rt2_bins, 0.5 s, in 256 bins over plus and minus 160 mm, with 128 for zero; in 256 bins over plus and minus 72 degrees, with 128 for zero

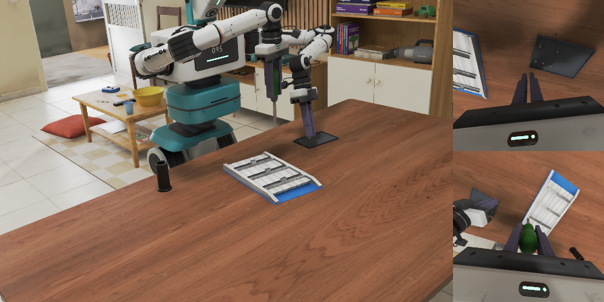R 421 12 258, 1 0 -100, 21 -98 0, 35. L 422 189 60, 32 -12 -94, -21 96 -19, 8. Base. Camera 1553 -1097 722, -73 57 -39, 64 77 -7

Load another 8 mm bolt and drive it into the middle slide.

0 128 128 128 128 128 128 255 123 154 112 145 129 113 235 128 128 128
